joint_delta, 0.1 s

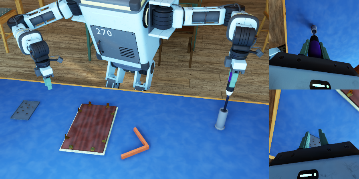R joints 84 53 -79 120 72 -89 96, 399 -230 121, 0 1 -100, 50 87 0, 31. L joints 107 119 -82 111 93 -95 99, 209 627 267, 0 0 -100, 96 29 0, 32. Torso joints 460. Base. Camera 1200 628 878, -74 -34 -59, -42 91 0

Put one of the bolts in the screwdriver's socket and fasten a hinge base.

R498500499499499502499500 L511492532495509457504468
